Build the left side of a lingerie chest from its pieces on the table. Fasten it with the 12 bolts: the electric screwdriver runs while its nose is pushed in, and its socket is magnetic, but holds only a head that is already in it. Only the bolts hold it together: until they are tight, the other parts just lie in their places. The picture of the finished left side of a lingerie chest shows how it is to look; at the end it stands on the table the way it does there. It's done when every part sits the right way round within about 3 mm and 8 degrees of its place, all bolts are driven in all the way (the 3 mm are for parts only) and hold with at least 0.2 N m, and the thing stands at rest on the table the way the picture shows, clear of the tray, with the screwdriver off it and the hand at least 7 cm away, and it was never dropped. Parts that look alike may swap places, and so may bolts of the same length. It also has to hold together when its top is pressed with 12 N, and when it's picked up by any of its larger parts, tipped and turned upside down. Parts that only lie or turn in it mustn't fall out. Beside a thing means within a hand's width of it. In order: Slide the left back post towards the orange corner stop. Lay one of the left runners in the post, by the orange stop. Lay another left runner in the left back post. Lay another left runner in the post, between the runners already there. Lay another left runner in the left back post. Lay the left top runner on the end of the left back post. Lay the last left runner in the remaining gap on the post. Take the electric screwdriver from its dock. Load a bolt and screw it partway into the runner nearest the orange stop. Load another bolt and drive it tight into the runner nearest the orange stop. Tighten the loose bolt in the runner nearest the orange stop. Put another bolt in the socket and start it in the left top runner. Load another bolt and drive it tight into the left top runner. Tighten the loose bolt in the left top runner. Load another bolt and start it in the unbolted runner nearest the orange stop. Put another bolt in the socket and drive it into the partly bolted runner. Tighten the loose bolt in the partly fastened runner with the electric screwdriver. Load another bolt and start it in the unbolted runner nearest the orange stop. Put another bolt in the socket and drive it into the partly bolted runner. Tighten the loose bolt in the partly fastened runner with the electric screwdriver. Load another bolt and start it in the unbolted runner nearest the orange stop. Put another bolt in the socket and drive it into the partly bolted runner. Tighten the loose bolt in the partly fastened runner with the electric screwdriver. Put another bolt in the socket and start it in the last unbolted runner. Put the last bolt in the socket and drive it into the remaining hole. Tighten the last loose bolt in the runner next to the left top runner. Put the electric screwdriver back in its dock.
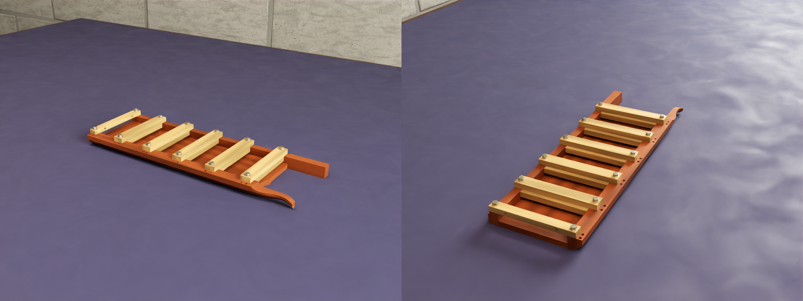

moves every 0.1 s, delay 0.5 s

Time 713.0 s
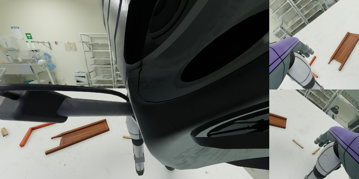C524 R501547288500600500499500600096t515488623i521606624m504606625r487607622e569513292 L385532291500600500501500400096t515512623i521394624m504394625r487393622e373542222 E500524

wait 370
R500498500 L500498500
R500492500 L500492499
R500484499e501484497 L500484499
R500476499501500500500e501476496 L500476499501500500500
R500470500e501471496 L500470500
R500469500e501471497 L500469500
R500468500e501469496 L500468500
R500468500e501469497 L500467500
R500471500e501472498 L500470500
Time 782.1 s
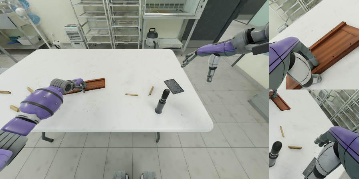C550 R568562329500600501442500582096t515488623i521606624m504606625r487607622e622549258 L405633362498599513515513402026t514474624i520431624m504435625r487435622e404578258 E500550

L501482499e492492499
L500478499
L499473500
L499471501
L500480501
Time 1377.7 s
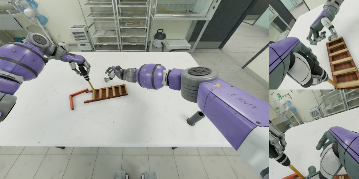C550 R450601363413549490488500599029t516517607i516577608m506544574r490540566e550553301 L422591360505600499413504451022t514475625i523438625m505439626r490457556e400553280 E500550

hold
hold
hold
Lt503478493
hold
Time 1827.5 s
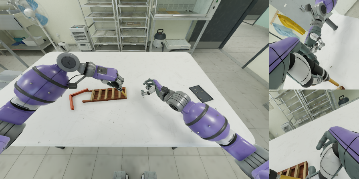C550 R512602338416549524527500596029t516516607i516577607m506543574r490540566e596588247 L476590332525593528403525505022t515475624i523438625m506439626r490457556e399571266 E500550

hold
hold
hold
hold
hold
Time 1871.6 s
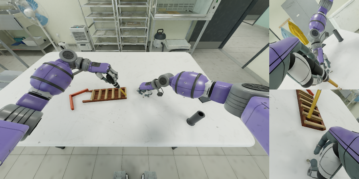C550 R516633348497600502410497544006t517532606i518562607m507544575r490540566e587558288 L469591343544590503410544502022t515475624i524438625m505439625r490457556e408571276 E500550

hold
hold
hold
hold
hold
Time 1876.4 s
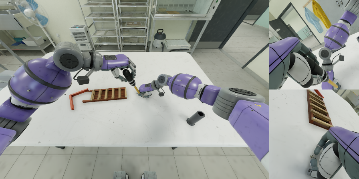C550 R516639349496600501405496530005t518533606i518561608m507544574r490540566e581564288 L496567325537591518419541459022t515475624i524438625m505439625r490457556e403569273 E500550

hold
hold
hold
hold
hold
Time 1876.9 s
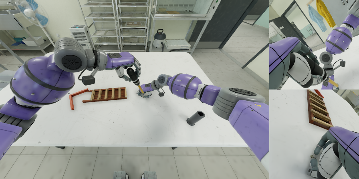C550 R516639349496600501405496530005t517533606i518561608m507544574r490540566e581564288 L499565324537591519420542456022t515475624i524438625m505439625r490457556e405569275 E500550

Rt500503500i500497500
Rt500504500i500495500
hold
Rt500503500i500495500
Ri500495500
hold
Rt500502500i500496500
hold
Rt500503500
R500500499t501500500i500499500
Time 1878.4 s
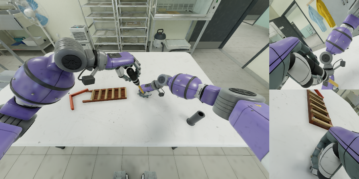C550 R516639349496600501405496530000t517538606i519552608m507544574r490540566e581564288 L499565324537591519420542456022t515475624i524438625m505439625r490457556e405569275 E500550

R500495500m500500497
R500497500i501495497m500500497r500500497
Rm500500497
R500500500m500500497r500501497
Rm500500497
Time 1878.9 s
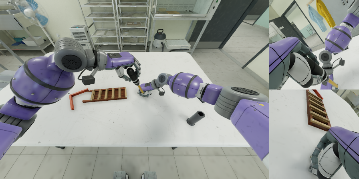C550 R516636349496600501405496530000t518539606i519551607m507544570r490540562e582562289 L499565324537591519420542456022t515475624i524438625m505439625r490457556e405569274 E500550

Rt500503499i501496498
Rt500502499i501497498m500501498r500501499
Rm500501500r500501500
Rt500501499m500500502r500501501
Ri500498499r500500502
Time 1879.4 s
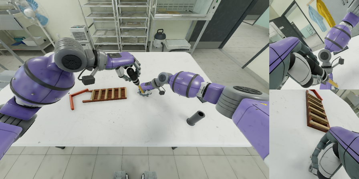C550 R516635349496600501405496530000t518539606i519552608m507544565r490541557e583562289 L499565324537591519420542456022t515475624i524438625m505439625r490457556e405569274 E500550

Rt500501500m500499503r500500503
Ri500499499m499500503 Lm501511496
Rr500499502
Rm500500502
Rr500499501 Lm499511495
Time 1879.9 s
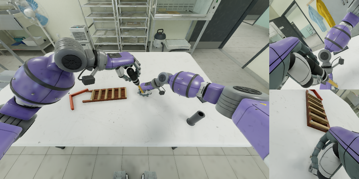C550 R516635349496600501405496530000t518538606i520551607m507544565r490542558e583562289 L499565324537591519420542456022t515475624i524438625m505439625r490457556e405569274 E500550

Rr500500501
Rm500500501
Rr500500501
hold
hold
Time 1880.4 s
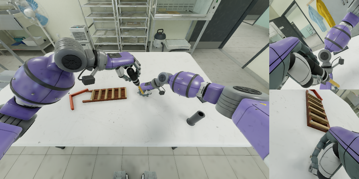C550 R516635349496600501405496530000t518538606i519552607m507544568r490541561e583562289 L499565324537591519420542456022t515475624i524438625m507438626r490457556e405569274 E500550

hold
hold
Rm500500501
hold
Lt502478494
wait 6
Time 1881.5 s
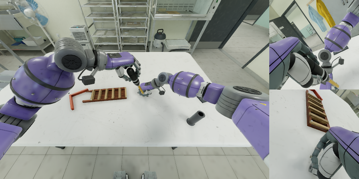C550 R516635349496600501405496530000t518538606i519552607m507544570r490541562e583562289 L499565324537591519420542456022t515475624i524438625m506439626r490457556e405569274 E500550

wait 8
L500500499500500501500t503478494m500512495
R500494500500501501500 L500500499501503501500
R500487500500503502500e509491500 L500499500503507501500
R502481499500507504500 L500498501504510502500m499511495
R505480497500511507500 L500498501504511502500t501477493
R508480497500513509500 L500498500503509501500
R509482496500514510500 L500499500502507501500
R510482495499514511500 L500499500502504501500
R511482493499513512500i500499500
R511483492499513512500
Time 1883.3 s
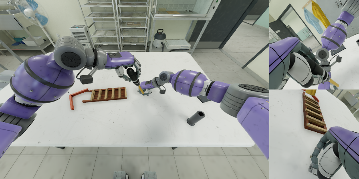C550 R516630348492600501407493537000t518538606i519552607m507544570r490541562e589558287 L499565324537591519415541466022t516476625i524438625m507439626r490457556e405568276 E500550

R510485492500513512500 Lt500478494
R509487491499512513500i500498499
R508488491499511513500
R506489491499511513500
R505490491498511514500
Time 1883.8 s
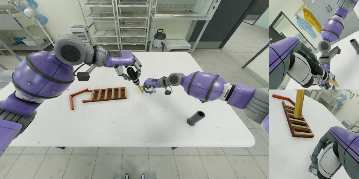C550 R521622345474597504422477558000t518539606i519552608m507544570r490541562e601558276 L500567323537591518412541475022t516475624i524438625m506439626r490457556e406569276 E500550

R504493490498510515500
R503494490498509515500
R502495489497509515500
R500495490497509515500
R498497490497509515500
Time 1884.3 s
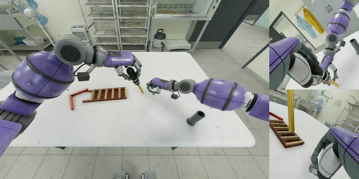C550 R524613342455589510443462573000t518538606i519551608m507544570r490541562e609556268 L499564324537591518412541475022t515476624i524438625m506439626r490457556e405567276 E500550

R497498490496508515500
R495499490496508515500
R494500490496508515500
R492501490495507515500
R491501491495506515500
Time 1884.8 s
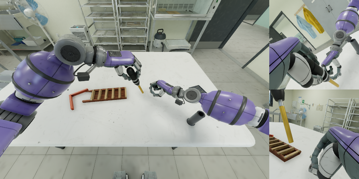C550 R524609337435575516467454583000t518538606i519551608m507544570r490541562e612565256 L499564324537591518412541475022t515476624i524438625m506439626r490457556e405567276 E500550

R489502493495506515500
R489503495494506514500
R489502498495505512500
R489500500496504510500
R487499500497502506500
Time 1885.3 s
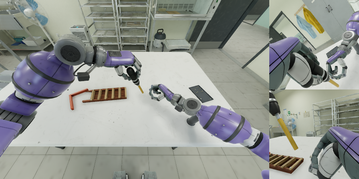C550 R521608332420557520491456589000t518538606i519551608m507544570r490541562e606579243 L499564324537591518412541475022t515476624i524438625m506439626r490457556e405567276 E500550

R487498501
R491499501t499501499 Lt502477494
R496500500
hold
hold
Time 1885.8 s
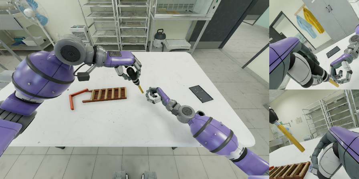C550 R515608331411540523508464593000t518538606i519551608m507544570r490541562e598588238 L499564324537591518412541475022t515476624i524438625m506439626r490457556e405567276 E500550

hold
hold
hold
hold
hold
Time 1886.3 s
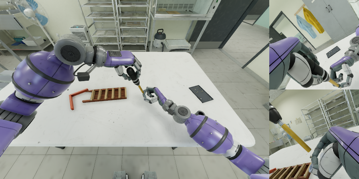C550 R512610330411540523508464593000t517538606i519551608m507544570r490541562e599590238 L500567323537591518412541475022t515476625i524438625m506439626r490457556e406569276 E500550

hold
Li498509497
hold
hold
hold
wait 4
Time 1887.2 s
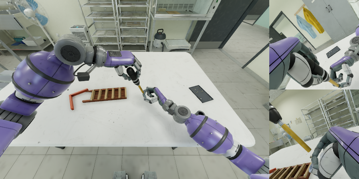C550 R512608331411540523508464593000t517538606i519551608m507544570r490541562e599588240 L499564324537591518412541475022t515476625i523438625m506439626r490457556e405567276 E500550

Rt501501500
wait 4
Lt501477494
Li499509497
Lt501477493
hold
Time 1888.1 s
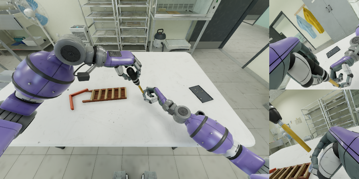C550 R512608331411540523508464593000t518538606i519551608m507544570r490541562e599588240 L499564324537591518412541475022t515476625i523438625m506439626r490457556e405567276 E500550

hold
hold
hold
hold
hold
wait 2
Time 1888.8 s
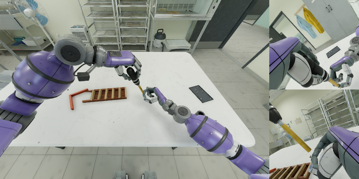C550 R512608331411540523508464593000t518538606i519551608m507544570r490541562e599588240 L499564324537591518412541475022t515475625i524438625m506439626r490457556e405567276 E500550

R499498501502500501500
R500496503507499503500e470526480
R502496504510498504500
R503497502
R501497501
R501497501
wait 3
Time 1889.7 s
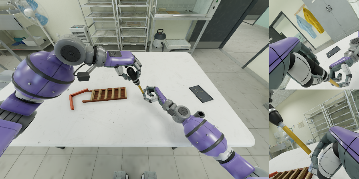C550 R513609331410534525508456589000t518538606i519551608m507544570r490541562e587600231 L499567323537591518412541475022t515475625i524438625m506439626r490457556e406570276 E500550

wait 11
R498500500
R497500501t499501499
R497500501
hold
R500499500
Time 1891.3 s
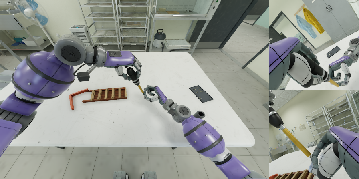C550 R512605332409534525508456589000t518538606i519551608m507544570r490541562e588597233 L499564324537591518412541475022t515475625i524438625m506439626r490457556e405567276 E500550

Rt500501500
R501498500
hold
hold
hold
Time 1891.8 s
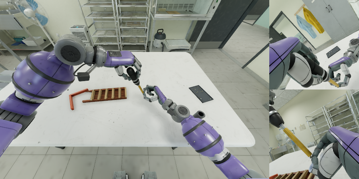C550 R511605333409534525508456589000t517538606i519551608m507544570r490541562e587597234 L499564324537591518412541475022t515475625i524438625m506439626r490457556e405567276 E500550

Rt501501500
hold
R501500499 Lm499512494
hold
hold
Lm500511495
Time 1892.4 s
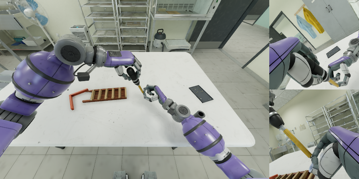C550 R512605333409534525508456589000t517538606i519551608m507544570r490541562e588596234 L499564324537591518412541475022t515475625i524438625m506439626r490457556e405567276 E500550

Lt500478493
hold
hold
hold
hold
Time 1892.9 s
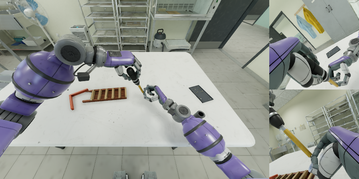C550 R512605332409534525508456589000t518538606i519551608m507544570r490541562e588596234 L499564324537591518412541475022t515475625i524438625m505439626r490457556e405567276 E500550

Lt502478494
hold
hold
hold
hold
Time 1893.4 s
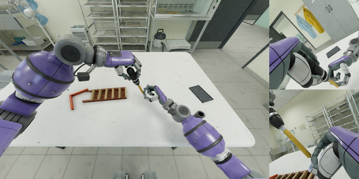C550 R512605332409534525508456589000t518538606i519551608m507544570r490541562e588596234 L499564324537591518412541475022t514475624i524438625m506439626r490457556e405567276 E500550

R500500500499500502500
R499500500498499506500
R498501500497499510500
R498502500496499513500
R499502499496499515500
R499501499496499515500
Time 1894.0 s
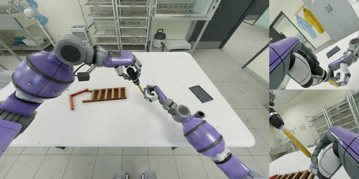C550 R512605333409534525508456590000t518538606i519551608m507544570r490541562e588597234 L499564324537591518412541475022t515476624i524438625m506439626r490457556e405567276 E500550

R498501499496499514500
R498501500497499510500
R499500500498500505500
hold
hold
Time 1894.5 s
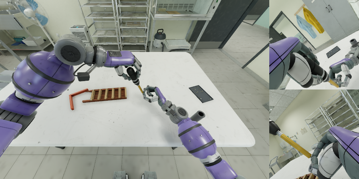C550 R511605332404516521514464592000t518538606i519551608m507544570r490541562e579601231 L499564324537591518412541475022t515476624i524438625m506439626r490457556e405567276 E500550

hold
R500500500
hold
hold
hold
hold
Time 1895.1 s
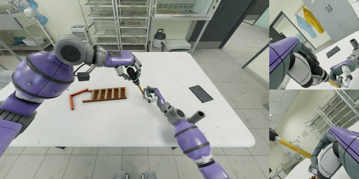C550 R511604332402506520518469594000t517538606i519551608m507544570r490541562e573604229 L499564324537591518412541475022t515475624i524438625m506439626r490457556e405567276 E500550

hold
Rt499502499
hold
Lt502478494
hold
Rt500501499
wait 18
Rt501502500
hold
hold
hold
Lt502478494
Rt500501499
hold
hold
hold
hold
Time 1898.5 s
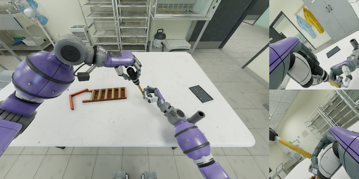C550 R511604332402506520518469594000t518539607i519551608m507544570r490541562e573604229 L499564324537591518412541475022t515476624i524438625m506439626r490457556e405567276 E500550

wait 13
Ri500499500
Rt500499500i500501500
hold
Rt500497500i500502500
Rt500497500i499503500
Rt500493500i499509500m500500502r500500502
Rt500495501r500499503
Rt500498500m500500502
Rm500500502r500500502
Rt500499500i499502500
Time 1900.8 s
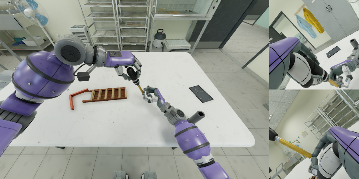C550 R511604332402506520518469593000t517536606i519553608m507544570r490541562e573604229 L499564324537591518412541475022t515476624i524438625m506439626r490457556e405567276 E500550

Rt500496500i499504500r500500501
hold
hold
Ri500501500
R502500500 L499497499
R504500499 L498494499
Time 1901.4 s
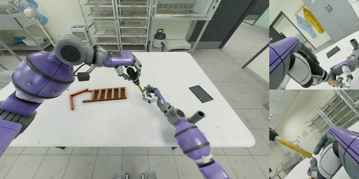C550 R511604332402506520518469593006t517532606i518562608m507544573r490540565e573604229 L499564324537591518412541475022t515476624i524438625m506439626r490457556e405567276 E500550

R508500498 L497491499
R510499497e509497498 L495490498
R501499503499497498500 L489496500
R487499511498495496500 L480503502
R475498519496492493500 L468510504499499499500
